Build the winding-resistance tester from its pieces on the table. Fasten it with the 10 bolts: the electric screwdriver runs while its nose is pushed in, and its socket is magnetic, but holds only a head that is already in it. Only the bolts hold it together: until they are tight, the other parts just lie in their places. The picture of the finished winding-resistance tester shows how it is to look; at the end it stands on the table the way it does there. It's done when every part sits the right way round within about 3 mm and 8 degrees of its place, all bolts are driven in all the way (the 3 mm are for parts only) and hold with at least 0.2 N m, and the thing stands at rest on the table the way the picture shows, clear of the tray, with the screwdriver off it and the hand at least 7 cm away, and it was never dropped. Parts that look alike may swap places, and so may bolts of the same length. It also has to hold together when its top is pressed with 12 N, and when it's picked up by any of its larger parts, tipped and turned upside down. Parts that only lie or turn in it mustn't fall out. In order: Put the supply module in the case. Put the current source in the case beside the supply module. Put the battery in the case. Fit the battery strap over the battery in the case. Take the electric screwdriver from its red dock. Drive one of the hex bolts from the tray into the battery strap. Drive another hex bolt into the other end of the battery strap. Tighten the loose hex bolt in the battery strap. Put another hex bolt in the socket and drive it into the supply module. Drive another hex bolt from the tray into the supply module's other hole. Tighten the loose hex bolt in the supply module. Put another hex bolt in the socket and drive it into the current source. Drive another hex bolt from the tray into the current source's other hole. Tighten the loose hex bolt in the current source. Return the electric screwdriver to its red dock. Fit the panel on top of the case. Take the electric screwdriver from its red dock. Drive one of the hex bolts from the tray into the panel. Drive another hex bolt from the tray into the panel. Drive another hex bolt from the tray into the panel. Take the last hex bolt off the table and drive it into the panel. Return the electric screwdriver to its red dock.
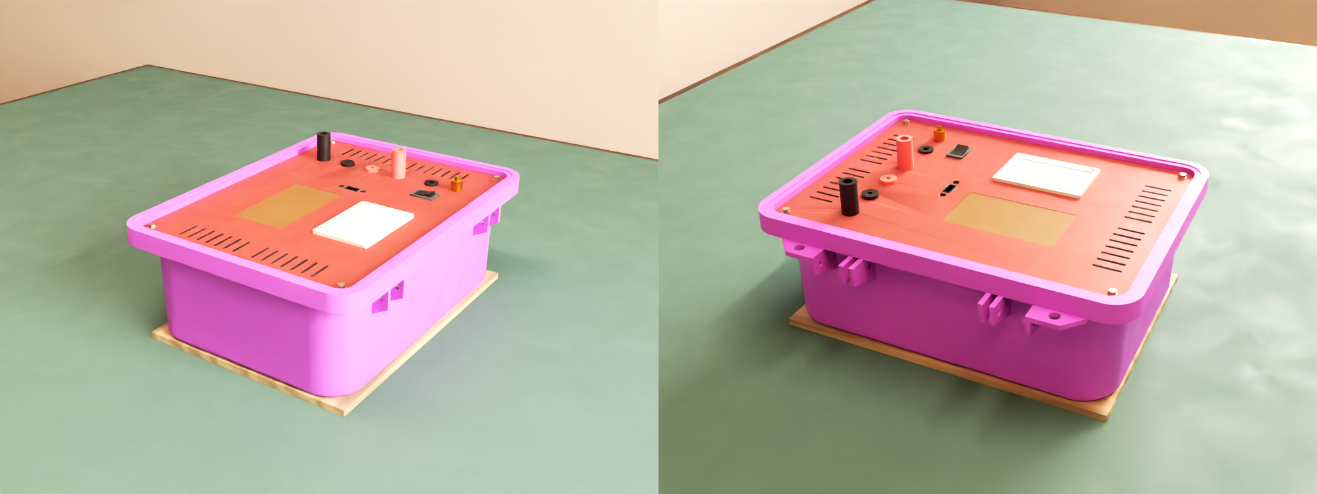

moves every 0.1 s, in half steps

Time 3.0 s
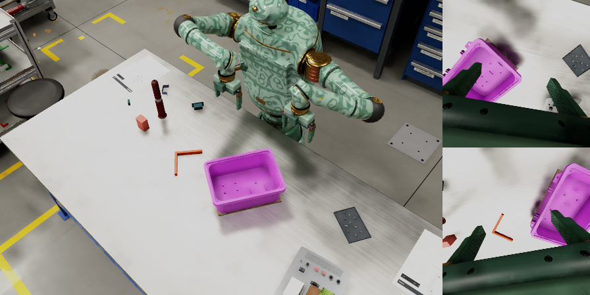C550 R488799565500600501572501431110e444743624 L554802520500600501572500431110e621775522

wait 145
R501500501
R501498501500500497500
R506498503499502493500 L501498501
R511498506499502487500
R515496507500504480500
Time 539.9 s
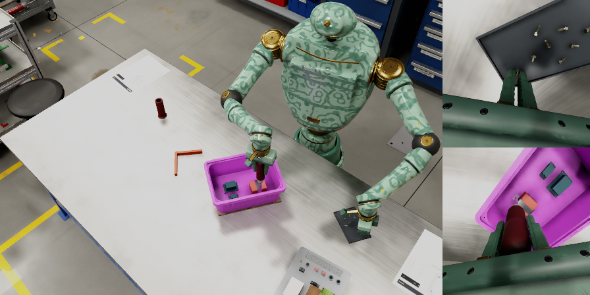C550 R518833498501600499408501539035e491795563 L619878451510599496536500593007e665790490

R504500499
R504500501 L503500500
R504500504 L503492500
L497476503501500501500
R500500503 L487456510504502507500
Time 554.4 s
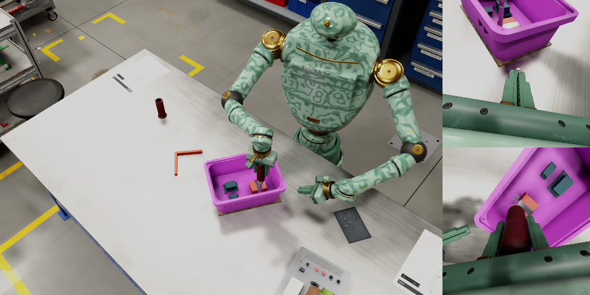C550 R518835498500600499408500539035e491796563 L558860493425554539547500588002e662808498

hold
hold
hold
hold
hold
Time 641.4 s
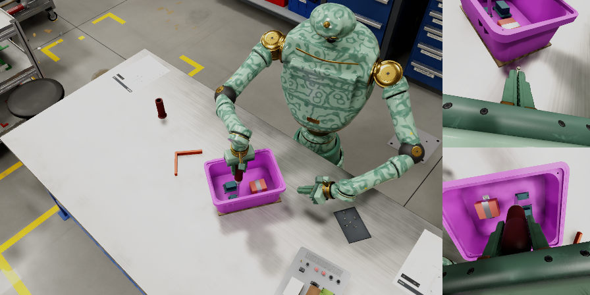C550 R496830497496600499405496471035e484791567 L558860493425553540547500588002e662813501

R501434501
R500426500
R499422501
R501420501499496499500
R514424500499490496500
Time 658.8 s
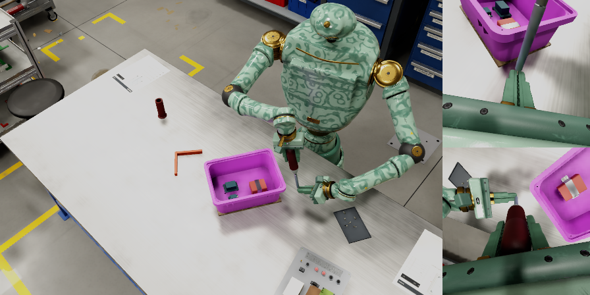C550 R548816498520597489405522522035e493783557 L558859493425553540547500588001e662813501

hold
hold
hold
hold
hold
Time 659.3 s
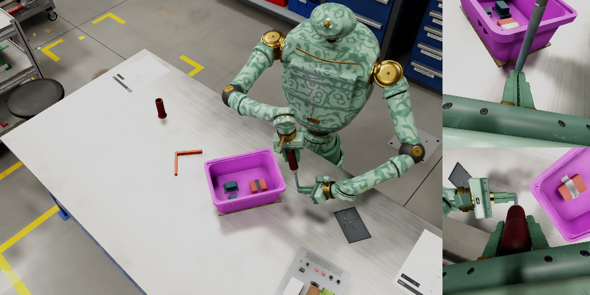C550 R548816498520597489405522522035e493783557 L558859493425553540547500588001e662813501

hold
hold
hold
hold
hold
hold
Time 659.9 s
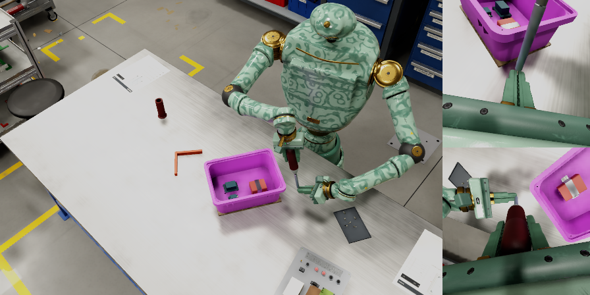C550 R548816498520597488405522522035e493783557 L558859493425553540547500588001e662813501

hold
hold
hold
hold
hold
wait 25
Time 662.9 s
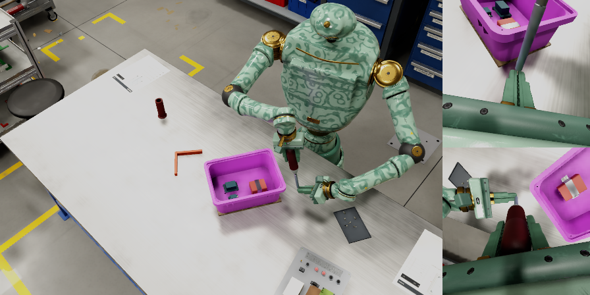C550 R548816498520597489405522522035e493783557 L558859493425553540547500588001e662813501

hold
hold
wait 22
L500500500500500500514
L500500500500500500508
hold
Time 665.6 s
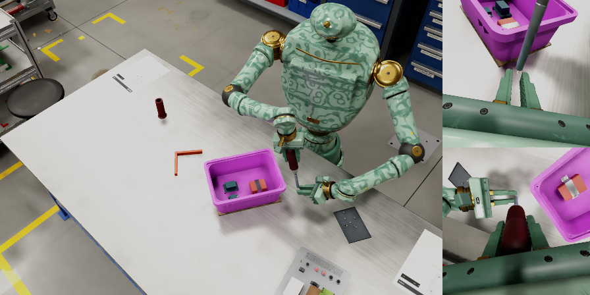C550 R548816498520597489405522522035e493783557 L558860493425553540547500588011e662813501

L500498503
hold
L503500500494504500500
R499492501 L507500499487508501500
R497482503 L511490497477516505500
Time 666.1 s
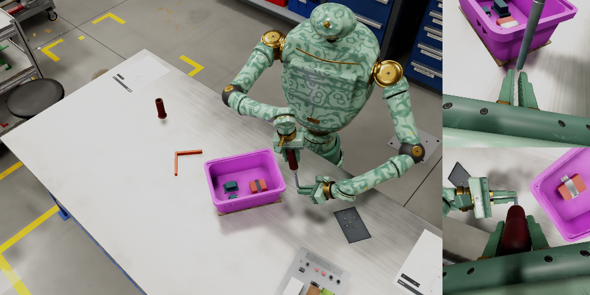C550 R548816498520597489405522522035e493782557 L558860492426555539549504587009e663813500

R493468504 L516478496464526509500
R482452504 L521464493452538511500
R467440504 L528454489445544512500
R452436502 L533452488442548512500
R439440500 L537454486443552510500
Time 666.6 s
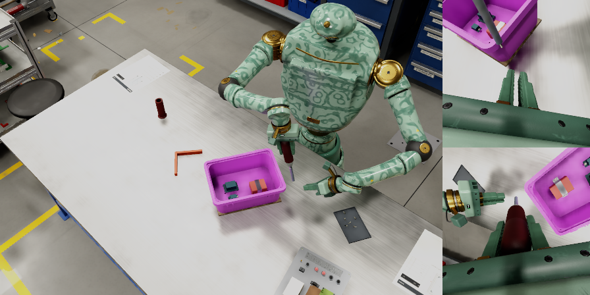C550 R541804498520597489405522522035e489773558 L565851490434565537572543554009e667807498

R425448497 L540454484443554510500
R417458494 L544458482446556510500
R412468493501504504500 L548462481448558509500
R408474491503506506500 L551466481450560509500
R405482491506506506500 L554468481452562508500
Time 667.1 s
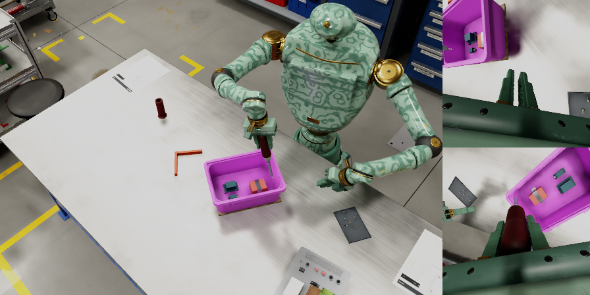C550 R518794496518598490405520525035e483766564 L577840485446577533577561484009e673799496

R405488491507508507500 L555472480453564506500
R407498490507508510500 L557480478456566506500
R410508490507510510500 L560486478460566505500
R414520492507510510500 L563494478462566504500
R417534492507510510500 L563502478462570504500
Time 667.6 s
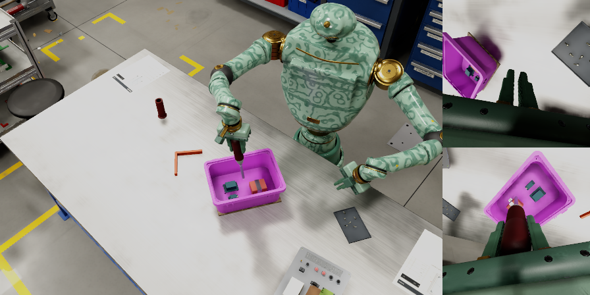C550 R493795494510599496406511533035e483763564 L593835478459587528544545422009e679794497

R432550493506508509500 L558516480463570502500
R451562495504506507500 L553526482466570502500
R472570497504504507500 L548536484469572499500
R489572500 L543544484470574498500
R497570500 L534552486472574500500
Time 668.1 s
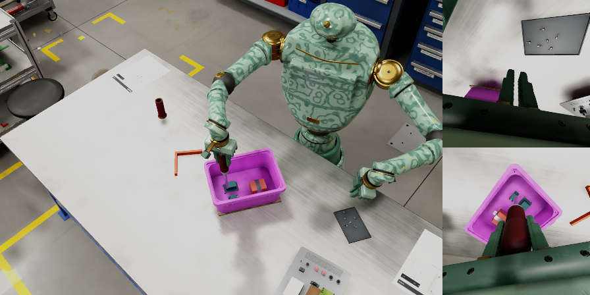C550 R481812492505600500408504538035e484772563 L607843473475594522480517403009e682796499

R499566501 L527556491475574500500
R501558501 L521558493477576497500
R503546503 L517562495479574495500
R501532501 L513564496482570495500
R501518501 L509562497485562496500
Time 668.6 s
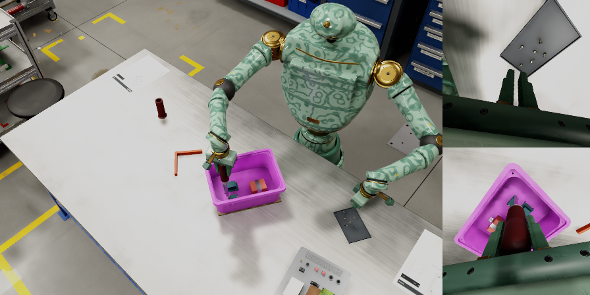C550 R481827492504600500408504538035e484781564 L612860471490598515422501437009e679804502

R503506500500502500500 L507556499490548496500
L506548500494532497500
L501534499496516499500
L500522500497506500500
hold
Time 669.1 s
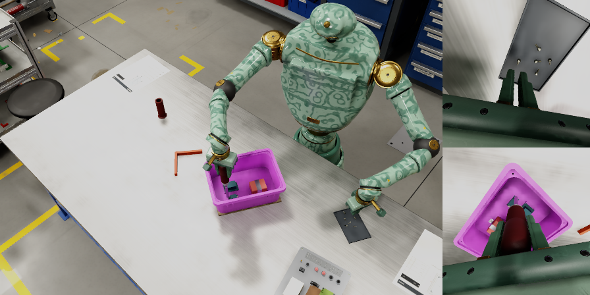C550 R481828492504600500408504539035e484782564 L613871470496599511408501460009e676810504

hold
hold
hold
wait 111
R504500504
R504504507
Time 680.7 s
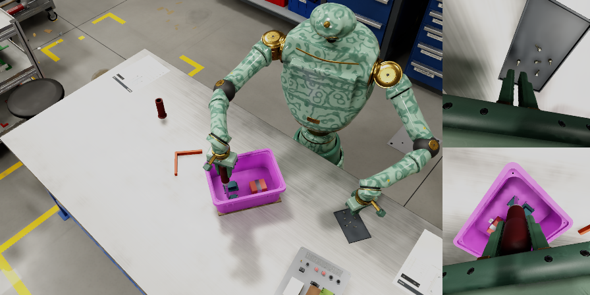C550 R481828492504600500408504539035e484782564 L613871470496599511408500460009e676810504

R506506509
R504504507
R501504504
R500502503
R501500501
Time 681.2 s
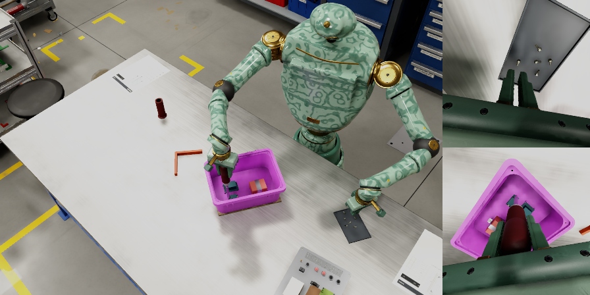C550 R482830494504600500408504539035e483783565 L613871470496599511408500460009e676810504

R501500501
hold
R501498501
R501498501
R501500501
R501500501
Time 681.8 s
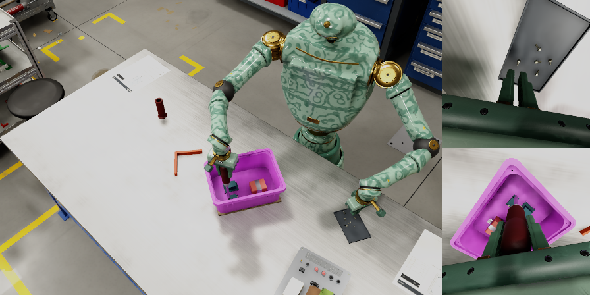C550 R482831494504600500408504539035e483784565 L613871470496599511408500460009e676810504

hold
R501500501
hold
hold
R501498501
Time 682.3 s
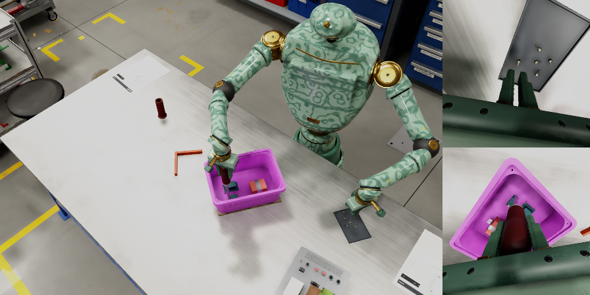C550 R482832494504600500408504539035e483784565 L613871470496599511408500460009e676810504

R500500500
R500500500
R501500501
R500500503
hold
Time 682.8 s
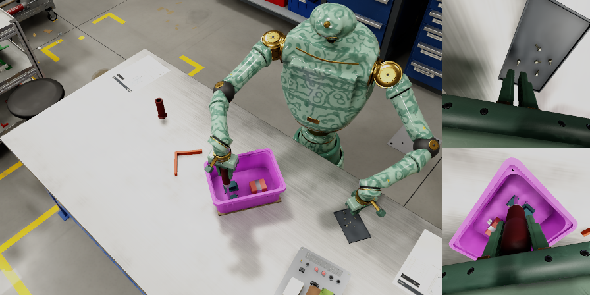C550 R482833494504600500408504539035e483785565 L613871470496599511408500460009e676810504

R500496503
R501496501
hold
hold
hold
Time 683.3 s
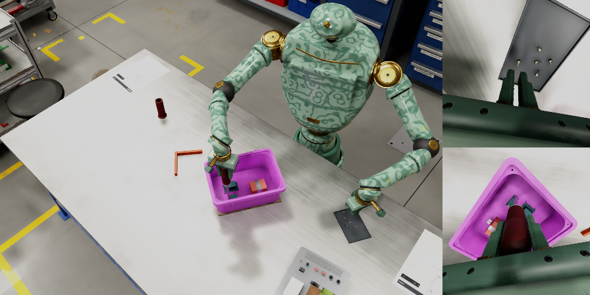C550 R482833494504600500408504539035e483785565 L613871470496599511408500460009e676810504

hold
hold
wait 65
R499498501 L501502501
R497498500 L500506500
R500498497 L500512500
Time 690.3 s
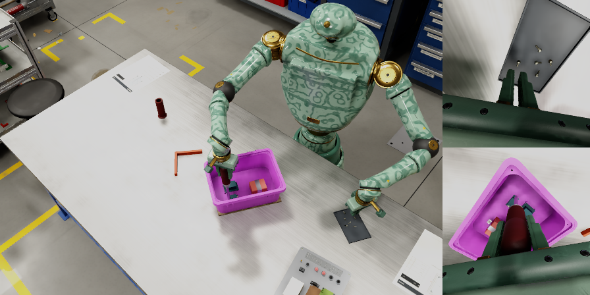C550 R482833494505600500408504539035e484785565 L613872470496599511408500460009e676810504

R504496499 L500516500
R506496503 L501520499
R503496506 L503520500
R500496506 L503514500
R499496504 L500510500
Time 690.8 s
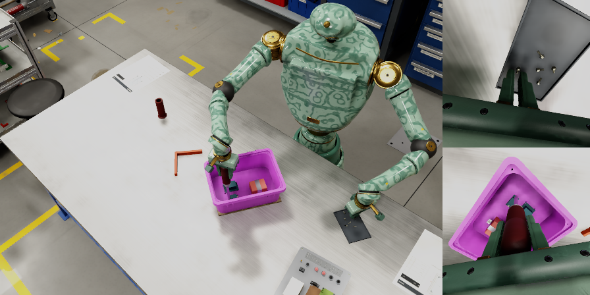C550 R482833494504600500408504539035e483785566 L613877470496599511408500460009e675812505

R497496503 L500506500
R494496500
R499498496 L501504501
R502498493 L501504501500500500492
R504498496
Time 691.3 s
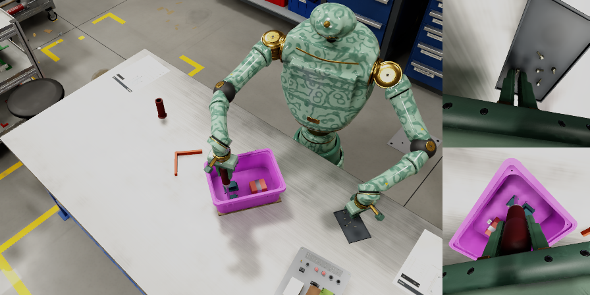C550 R482833493505600500408504539035e484785565 L613878470495599511408500460002e674812505

R504496499
R504498501 L501496501
R504498504 L500486503
L497470503501492501500
R499498501 L494458503504480501500
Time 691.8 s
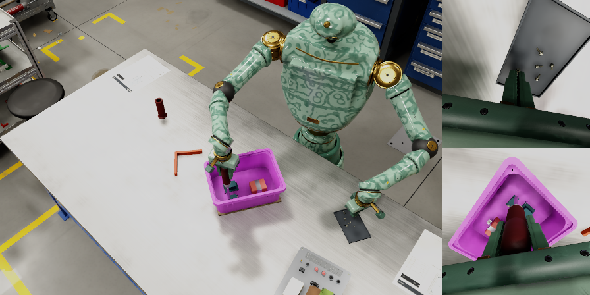C550 R483833494504600500408503539035e483785565 L612874470495599511410500456002e675811504

L487456504507464502500
R500500500 L480460508510450504500
R500502500 L470470512514438506500
L466478516518430505500
R500504500 L462486518521426502500
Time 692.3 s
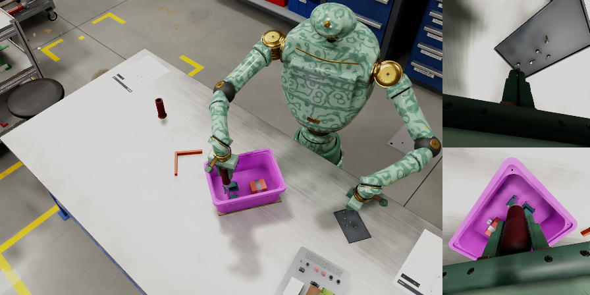C550 R482833494504600500408504539035e484785565 L607866472485597517440504420002e676808502

L460490516523426503500
R501504501 L460492516524426502500
L462494518527428502500
R500504503 L460494519530428499500
L460496519533428499500
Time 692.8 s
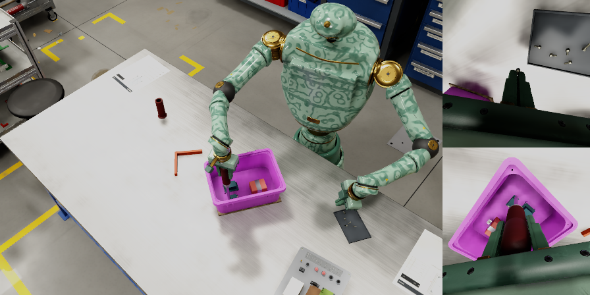C550 R482833494504600500408504539035e484785565 L595864478468592525511529405002e674808502

L460496516534430498500
R500506500 L460496516535430496500
L460496516538432496500
L460496516540434495500
L459496515543434495500
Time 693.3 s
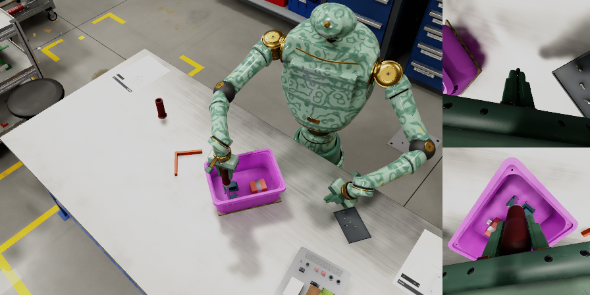C550 R482833494504600500408504539035e484785565 L584863482454583531564555446002e672810502

L457496516544436494500
L459496518545438492500
L460496516548440492500
R501506501 L462496518550442491500e487516507
L462494518551442490500
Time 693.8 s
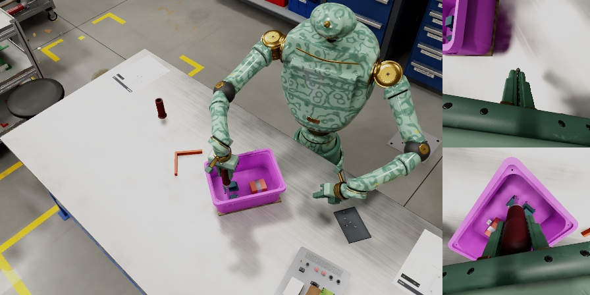C550 R482834494504600500408504539035e484785565 L574862486442574535580559509002e668813502

L462494515554444490500
R499506501 L462494515555446491500
L462494518557448490500
L462494518558450488500
L464494515554456490500
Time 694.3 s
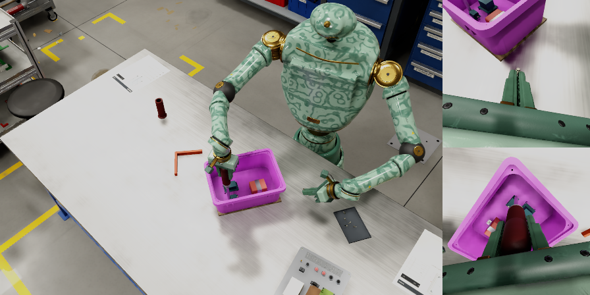C550 R482834494504600500408504539035e484785565 L562861491429559539561523575002e664816503

L472494511547464491500
L480496508534474492500
L487496507523482495500
L493496504511490497500
L499498501504498499500
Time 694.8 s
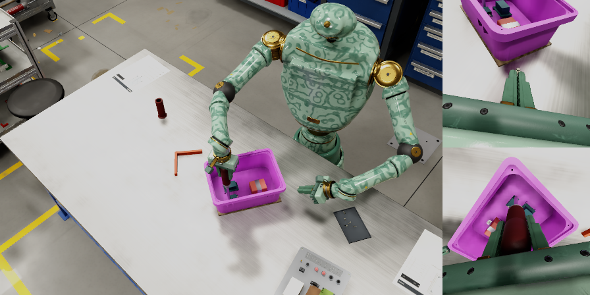C550 R482834494504600500408504539035e484786565 L558860493425554539547501588002e662817503

L500500500
hold
hold
hold
hold
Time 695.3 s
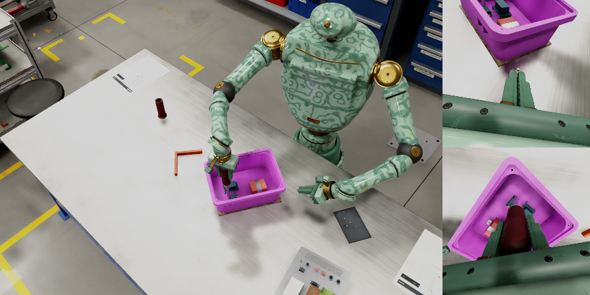C550 R482834494504600500408504539035e484786565 L558860493425554539547500588002e662817503

hold
hold
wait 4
R500506500
hold
hold
